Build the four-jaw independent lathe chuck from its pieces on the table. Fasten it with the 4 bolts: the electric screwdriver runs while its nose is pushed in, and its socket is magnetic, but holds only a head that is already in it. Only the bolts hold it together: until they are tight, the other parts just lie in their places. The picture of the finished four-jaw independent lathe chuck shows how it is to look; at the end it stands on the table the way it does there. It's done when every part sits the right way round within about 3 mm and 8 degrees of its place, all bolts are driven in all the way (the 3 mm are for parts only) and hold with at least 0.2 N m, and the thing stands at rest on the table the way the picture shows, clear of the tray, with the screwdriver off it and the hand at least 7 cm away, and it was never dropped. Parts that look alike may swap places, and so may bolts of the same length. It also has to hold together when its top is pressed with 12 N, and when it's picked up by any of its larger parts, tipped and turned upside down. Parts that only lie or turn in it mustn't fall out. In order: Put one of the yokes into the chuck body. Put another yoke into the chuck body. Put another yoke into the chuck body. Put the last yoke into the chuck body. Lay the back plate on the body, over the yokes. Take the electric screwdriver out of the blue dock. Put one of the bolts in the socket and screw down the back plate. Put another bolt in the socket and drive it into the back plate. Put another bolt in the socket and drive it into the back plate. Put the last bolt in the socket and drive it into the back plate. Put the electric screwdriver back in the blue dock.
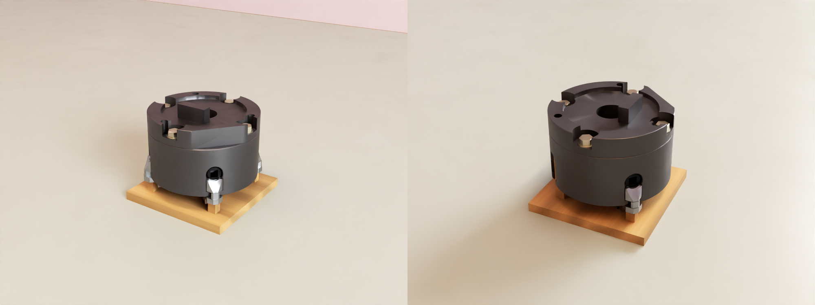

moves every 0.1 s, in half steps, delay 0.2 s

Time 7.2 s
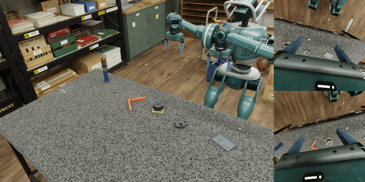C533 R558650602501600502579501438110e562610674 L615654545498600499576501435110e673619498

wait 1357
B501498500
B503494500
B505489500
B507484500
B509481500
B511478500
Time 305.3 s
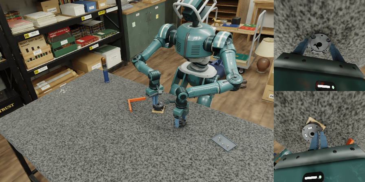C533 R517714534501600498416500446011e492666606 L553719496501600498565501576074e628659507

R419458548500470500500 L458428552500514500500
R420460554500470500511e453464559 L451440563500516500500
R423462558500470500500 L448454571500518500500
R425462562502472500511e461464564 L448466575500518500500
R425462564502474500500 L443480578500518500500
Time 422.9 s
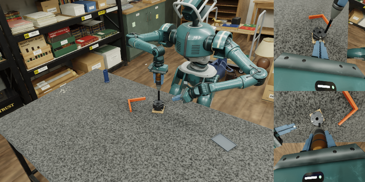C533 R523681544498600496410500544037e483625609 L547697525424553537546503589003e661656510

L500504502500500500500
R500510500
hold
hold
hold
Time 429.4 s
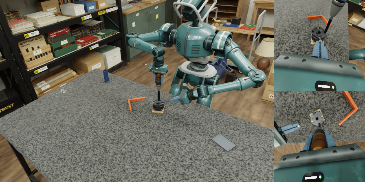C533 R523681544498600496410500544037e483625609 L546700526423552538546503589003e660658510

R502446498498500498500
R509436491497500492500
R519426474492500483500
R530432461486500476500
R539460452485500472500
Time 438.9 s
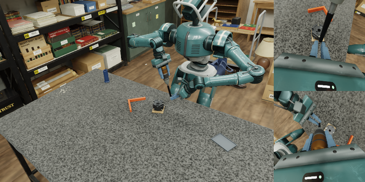C533 R536663532525596485415514450037e486626605 L546696527434569531546504588014e655649507

R496490502 L530482485
R489482505 L545480479
R473482509504518496500 L555478474
R454490513511540493500 L561480470
R445500510513554493500 L564480469
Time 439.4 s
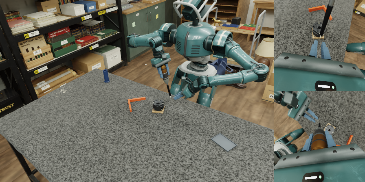C533 R535661532525596485415514450037e485625605 L552693524434568531546504589014e662647508

R445510504515562494500 L561482470
R448518498517566494500 L549486475
R452528493515566492500 L532490483
R461538492513562493500 L515494492
R466548494513556493500
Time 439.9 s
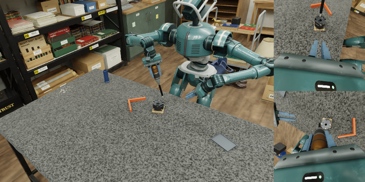C533 R520663534523596485403523500037e481625612 L568688516434568531546504589014e677643515

R478544496509538495500
R490534497504518498500
R498518500
hold
hold
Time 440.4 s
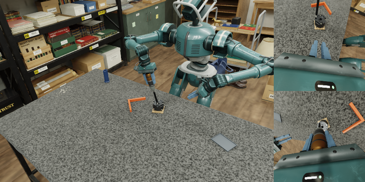C533 R512674533522596485413526542037e479630613 L570687515434569531546504588014e678642516

hold
hold
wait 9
L502500500
hold
hold
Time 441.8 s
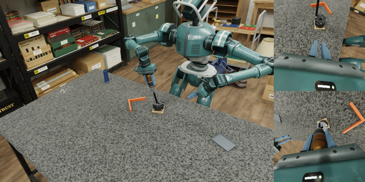C533 R512676533521596484413526543037e479630614 L570687515434569531546504588014e678642516

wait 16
R500498500
R498504500
R498510500
R500510500
R500508500
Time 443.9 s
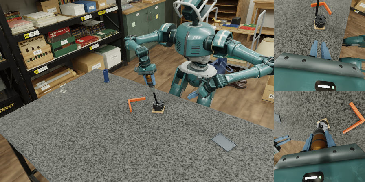C533 R512677533521596485413526543037e479630614 L571687515434569531546504588014e678642516

R500506500
R500504500
R498502498
R496500498
R500498502500500502500
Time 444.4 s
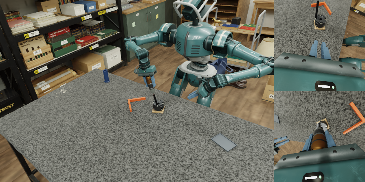C533 R512680533521596485413526543037e479632614 L570687515434569531546504588014e678642516

R506496505501500506500
R510496499505500511500
R513496491507500513500
R517496488508500515500
R521494490508500515500
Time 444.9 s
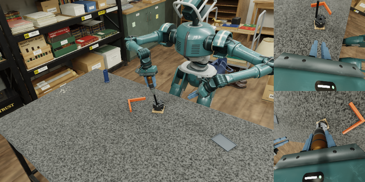C533 R513679532517598486412522543037e480631612 L571687515434569531546504588014e678642516

R523494490508500517500
R521496490508500517500
R519498490506500515500
R515498494505500513500
R508498497503500506500
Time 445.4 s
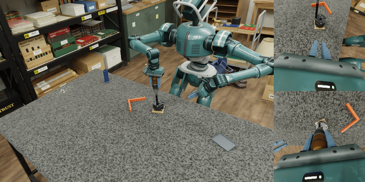C533 R518679530504600493410506544037e487626603 L571687515434569531546504588014e678642516

hold
hold
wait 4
R500500500
R500504498
R500506498
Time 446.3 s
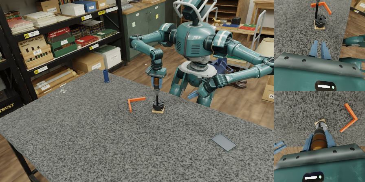C533 R520679529499600496410501544037e490625600 L570687515434569531546504588014e678642516

R500506500
R500508502
R498510502
R498510500
R500510500
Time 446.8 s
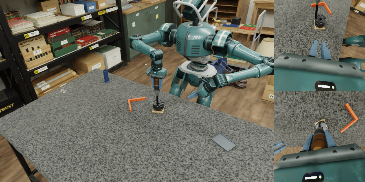C533 R520680529499600496410501544037e490626599 L571687515434569531546504588014e678642516

R500510500
hold
hold
hold
hold
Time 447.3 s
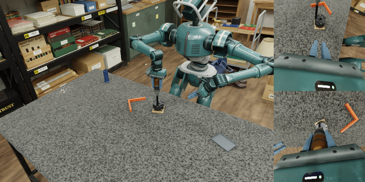C533 R520680529499600496410500544037e490626599 L571687515434569531546504588014e678642516

R498510500
hold
hold
hold
hold
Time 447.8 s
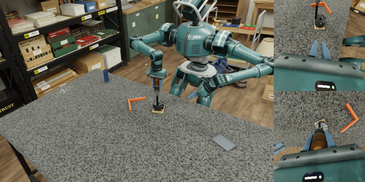C533 R520681529499600496410501544037e490626599 L571687515434569531546504588014e678642516

R500510500
hold
hold
R498510500
hold
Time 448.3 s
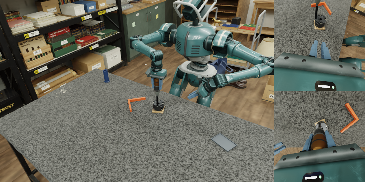C533 R520681529499600496410500544037e490626599 L571687515434569531546504588014e678642516

hold
hold
R500510500
hold
hold
